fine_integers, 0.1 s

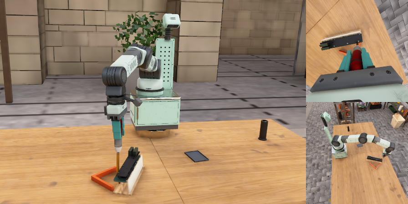R 624 -270 238, 1 7 -100, 92 -40 -2, 29. Camera 1820 -398 693, -94 20 -26, 20 98 3
62388,-27032,23849,-25799,-16898,-777,2944

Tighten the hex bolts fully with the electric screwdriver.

62462,-27141,22549,-25904,-16891,-840,0
